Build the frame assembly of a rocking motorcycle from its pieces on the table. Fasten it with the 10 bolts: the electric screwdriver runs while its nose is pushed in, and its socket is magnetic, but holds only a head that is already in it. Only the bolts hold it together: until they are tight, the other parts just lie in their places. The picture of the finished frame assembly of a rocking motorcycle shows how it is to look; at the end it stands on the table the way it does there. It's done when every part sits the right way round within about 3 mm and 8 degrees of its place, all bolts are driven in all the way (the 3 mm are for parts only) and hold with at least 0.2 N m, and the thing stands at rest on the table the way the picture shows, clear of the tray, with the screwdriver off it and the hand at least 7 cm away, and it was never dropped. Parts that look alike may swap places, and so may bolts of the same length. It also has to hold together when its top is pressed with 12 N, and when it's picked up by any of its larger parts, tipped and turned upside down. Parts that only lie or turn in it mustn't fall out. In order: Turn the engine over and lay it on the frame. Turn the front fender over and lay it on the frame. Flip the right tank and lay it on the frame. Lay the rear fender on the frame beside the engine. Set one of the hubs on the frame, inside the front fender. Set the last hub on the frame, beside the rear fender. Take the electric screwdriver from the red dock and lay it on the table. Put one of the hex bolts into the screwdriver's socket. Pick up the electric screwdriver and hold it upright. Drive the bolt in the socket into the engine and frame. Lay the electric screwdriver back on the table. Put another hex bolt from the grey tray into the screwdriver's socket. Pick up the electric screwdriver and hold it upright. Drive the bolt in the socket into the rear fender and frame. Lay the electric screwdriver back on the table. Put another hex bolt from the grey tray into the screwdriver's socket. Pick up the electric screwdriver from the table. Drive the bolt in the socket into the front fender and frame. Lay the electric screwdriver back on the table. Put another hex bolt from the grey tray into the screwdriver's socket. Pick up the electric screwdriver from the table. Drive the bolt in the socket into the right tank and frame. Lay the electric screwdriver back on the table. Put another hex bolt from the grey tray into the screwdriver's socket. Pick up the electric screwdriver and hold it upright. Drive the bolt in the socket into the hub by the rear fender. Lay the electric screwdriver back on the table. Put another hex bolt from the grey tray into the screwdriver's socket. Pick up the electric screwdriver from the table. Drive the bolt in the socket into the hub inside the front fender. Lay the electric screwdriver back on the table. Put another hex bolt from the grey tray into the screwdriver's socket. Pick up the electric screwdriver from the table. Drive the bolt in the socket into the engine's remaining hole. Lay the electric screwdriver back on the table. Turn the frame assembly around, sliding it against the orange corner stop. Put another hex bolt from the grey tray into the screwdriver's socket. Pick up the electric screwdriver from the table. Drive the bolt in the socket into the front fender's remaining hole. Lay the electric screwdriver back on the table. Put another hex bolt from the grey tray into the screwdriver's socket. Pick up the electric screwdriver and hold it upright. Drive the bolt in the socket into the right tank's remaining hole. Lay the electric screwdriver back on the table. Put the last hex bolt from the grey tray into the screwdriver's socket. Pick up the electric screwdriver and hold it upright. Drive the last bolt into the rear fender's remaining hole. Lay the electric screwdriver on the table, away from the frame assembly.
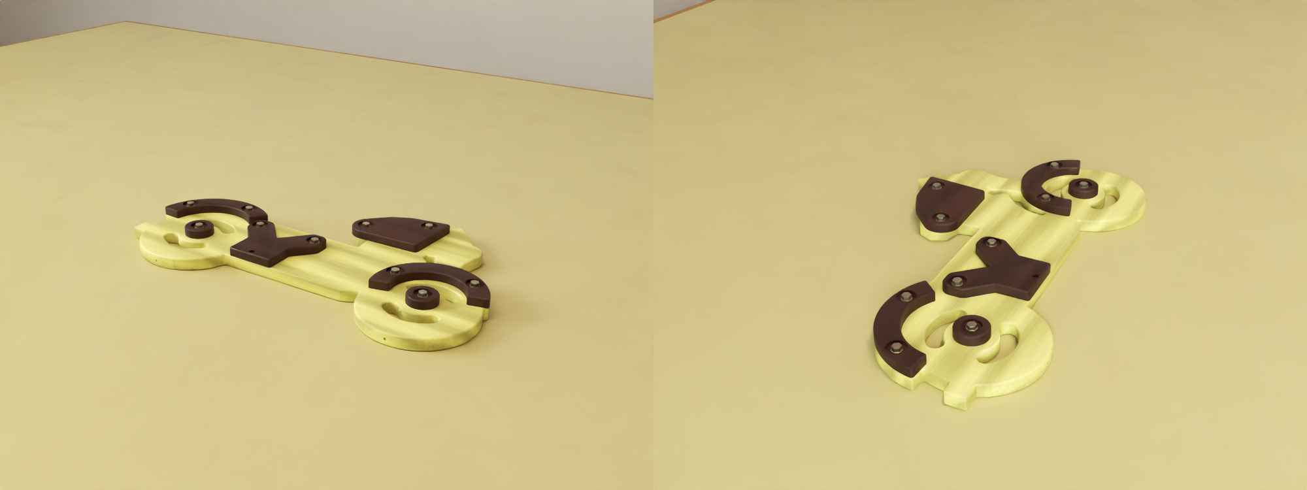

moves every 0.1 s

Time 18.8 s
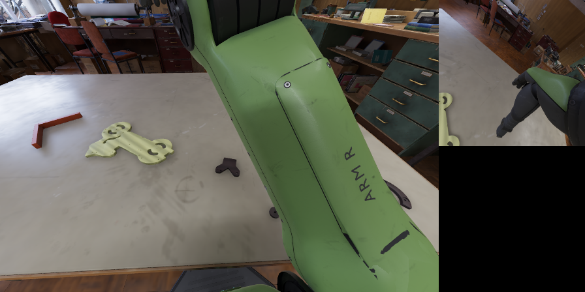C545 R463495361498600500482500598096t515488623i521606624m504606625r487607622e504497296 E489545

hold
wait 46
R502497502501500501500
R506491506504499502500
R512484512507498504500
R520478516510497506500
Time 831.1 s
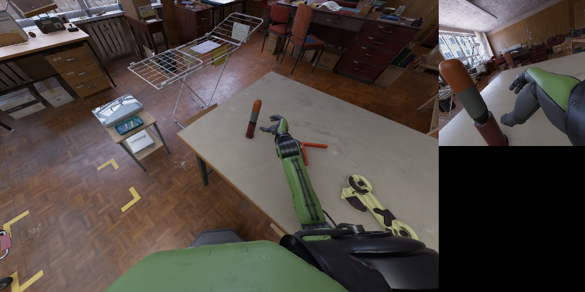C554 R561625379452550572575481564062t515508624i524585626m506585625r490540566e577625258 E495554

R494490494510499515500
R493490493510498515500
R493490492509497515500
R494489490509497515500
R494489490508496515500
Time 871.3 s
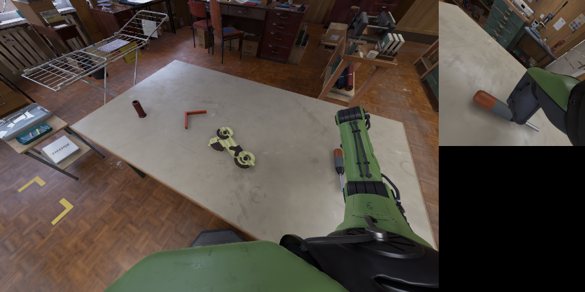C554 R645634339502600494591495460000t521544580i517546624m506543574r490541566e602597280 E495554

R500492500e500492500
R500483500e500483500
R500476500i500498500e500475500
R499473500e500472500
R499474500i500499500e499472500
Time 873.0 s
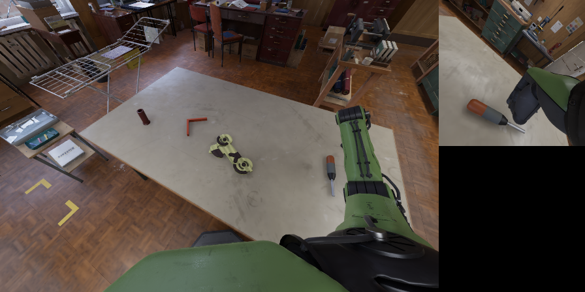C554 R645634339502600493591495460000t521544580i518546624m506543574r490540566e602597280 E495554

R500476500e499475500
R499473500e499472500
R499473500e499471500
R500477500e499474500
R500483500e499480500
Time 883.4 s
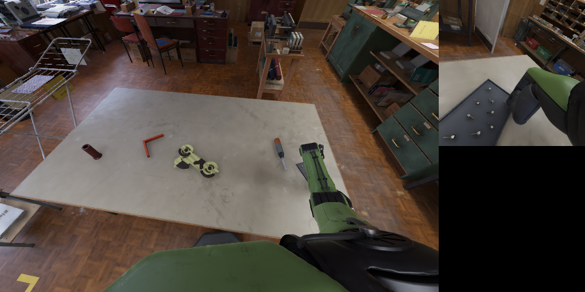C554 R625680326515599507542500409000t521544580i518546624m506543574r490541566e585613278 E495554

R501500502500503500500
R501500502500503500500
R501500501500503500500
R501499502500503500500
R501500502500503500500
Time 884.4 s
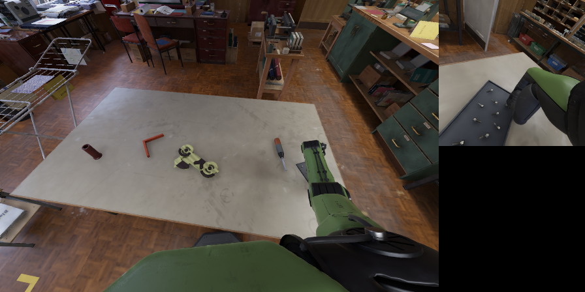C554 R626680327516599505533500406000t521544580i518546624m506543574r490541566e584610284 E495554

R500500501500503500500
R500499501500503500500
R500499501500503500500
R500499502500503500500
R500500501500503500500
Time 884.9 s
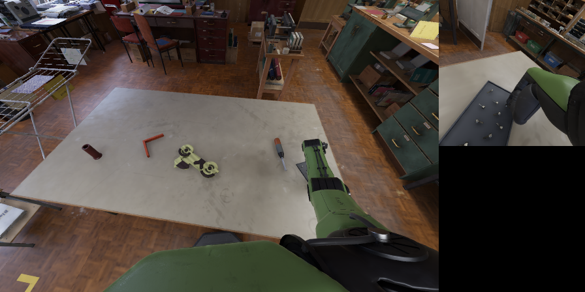C554 R626679328516599504528500404000t521544580i518546624m506543574r490541566e584608288 E495554

R500500501500503500500
R500500501500503500500
R500500501500503500500
hold
R500500500500502500500
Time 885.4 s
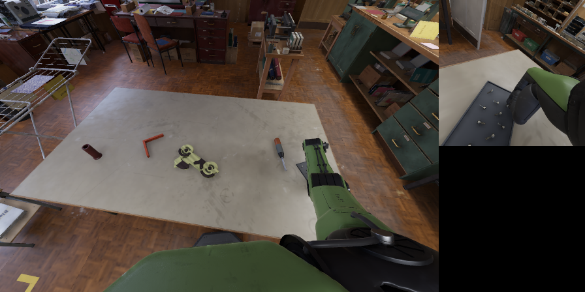C554 R627680328516599504523500403000t521544580i518546624m506543574r490541566e583606290 E495554

R500500500500503500500
hold
R499499501
R499499501500499500500
R499499500500498500500
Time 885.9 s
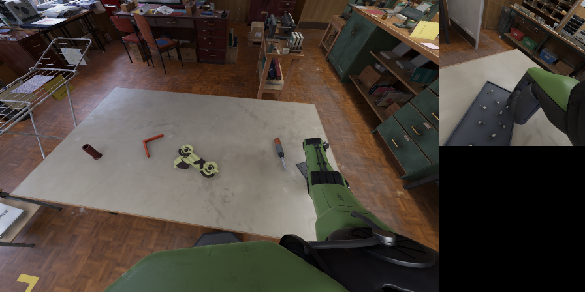C554 R626679329516599503521500402000t521544580i518546624m506543574r490541566e583605292 E495554

R499499499500497500500
R499500499500497500500
R498500500500497500500
R498499500500498500500
R498499500500498500500
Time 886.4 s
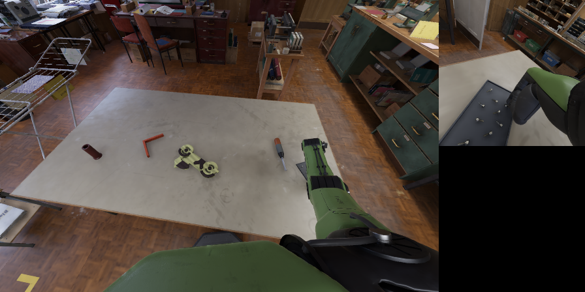C554 R626679328516599504526500404000t521544580i518546624m506543574r490541566e583607289 E495554

R499500499500497500500
R499500499
R500500500500500500500
R501500501500502500500
R501500502500502500500
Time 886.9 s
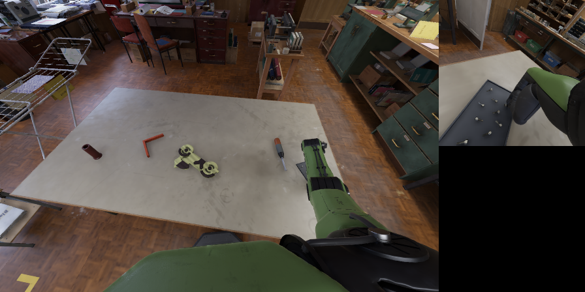C554 R626679328516599504527500404000t521544580i518546624m506543574r490541566e583608288 E495554

R501500502500502500500
R501500502501502500500
R501500501501502500500
R501500501500502500500
R501500501500503500500
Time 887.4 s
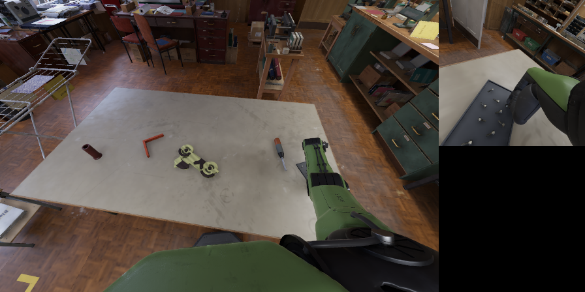C554 R626679329515599504524501403000t521544580i518546624m506543574r490541566e583606291 E495554

R501500501
R500500501501502500500
hold
R499500500500499500500
hold
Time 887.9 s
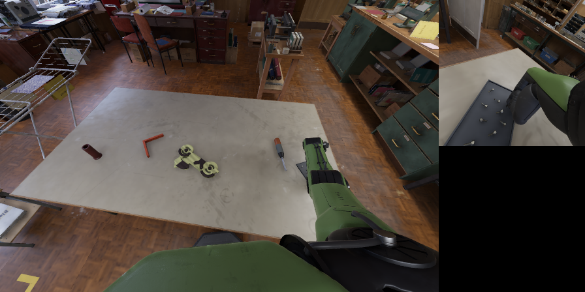C554 R626679329516599504522501402000t521544580i518546624m506543574r490541566e583605292 E495554

R499499499500498500500
R498499500500498500500
hold
R498500499499499500500
R498499499499498500500
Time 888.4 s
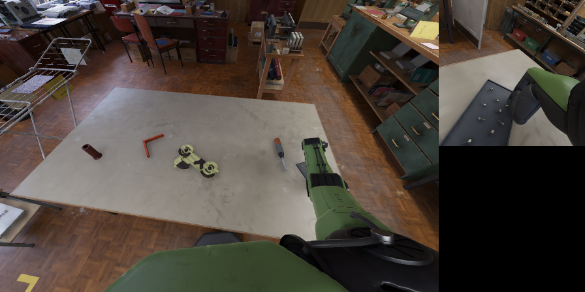C554 R625679329516599504525500403000t521544580i518546624m506543574r490541566e583606290 E495554

hold
R499499500500498500500
R498499499
R498499499500499500500
R498500499500499500500
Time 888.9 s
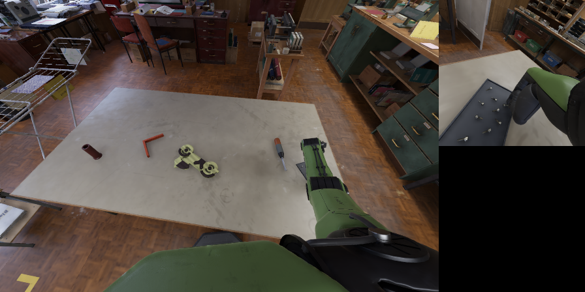C554 R625679329515599504527500404000t521544580i518546624m506543574r490541566e583608288 E495554

R498497499499498500500
R498490500
R497484500498500499500
R494481501497501500500
R492482502495503503500
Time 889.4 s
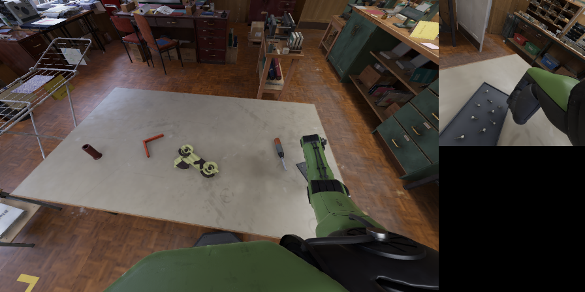C554 R623672329515599501528497404000t521544580i518546624m506543574r490541566e584609286 E495554

R494486503493506506500
R495491502493507508500
R496492502494506507500
R497493501496505505500
hold
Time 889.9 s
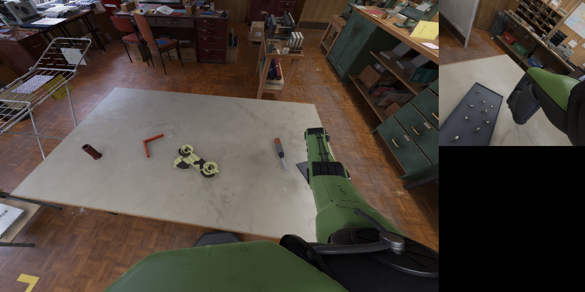C554 R620668330504599490518489402000t521544580i518546624m506543574r490541566e583600297 E495554

hold
hold
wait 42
R502500500501499500500
R509501502503497499500
R517502504506494497500
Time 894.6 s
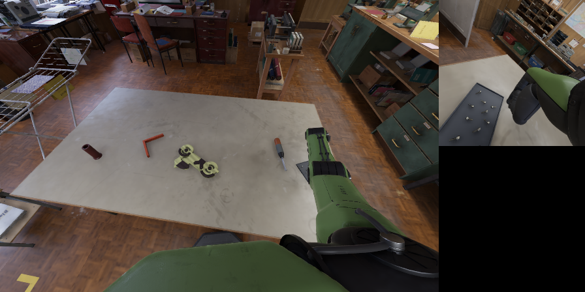C554 R622668330505600492520491402000t521544580i518546624m506543574r490541566e584600297 E495554

R524501507508491496500
R528500510510489495500
R529498512510488495500
R527498512510487494500
R524497512510486494500
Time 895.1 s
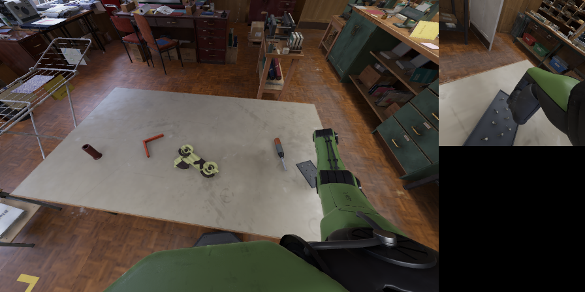C554 R636668335513599510539504408000t521544580i518546624m506543574r490541566e589602290 E495554

R519497512509485494500
R516496511508485494500
R513497510508485494500
R510498510508485494500
R508499509507484494500
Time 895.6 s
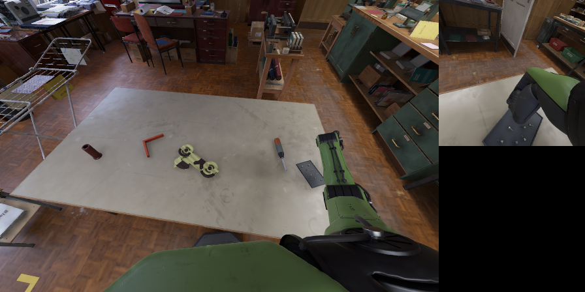C554 R644666342518594528563511423000t521544580i518546624m506543574r490541566e593606280 E495554

R506499508507484494500
R505499508507484494500
R504498508507485494500
R503499507507484494500
R501500507507484495500
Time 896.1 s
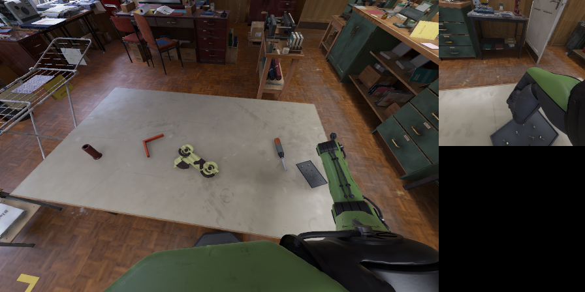C554 R646665346517588545583512446000t521544580i518546624m506543574r490541566e597609269 E495554

R500500507507484495500
R499499507507484495500
R498499507506484496500
R497499507506484496500
R496500507506484496500
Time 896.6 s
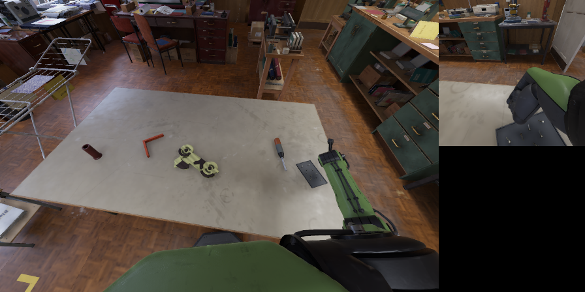C554 R645665350509581558596509474000t521544580i518546624m506543574r490541566e601609259 E495554

R494500506507484497500
R492499506507483497500
R490499506507483497500
R488498506506483497500
R486498505506484498500
